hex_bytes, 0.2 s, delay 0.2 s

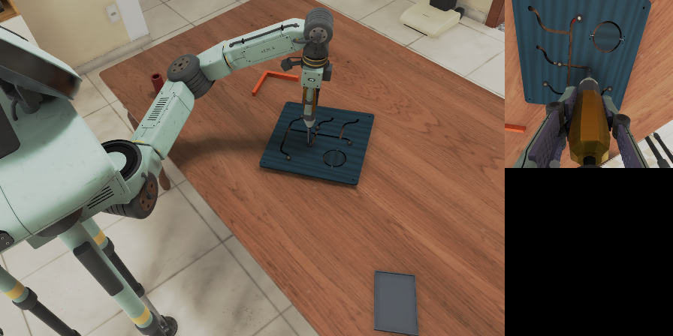R 71 820 921, -10 99 2, -21 0 -98, 33. Base. Camera 1014, -8 76 65, 99 11 0

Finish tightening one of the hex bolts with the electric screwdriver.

7FD7FF816800800800FFF800800800
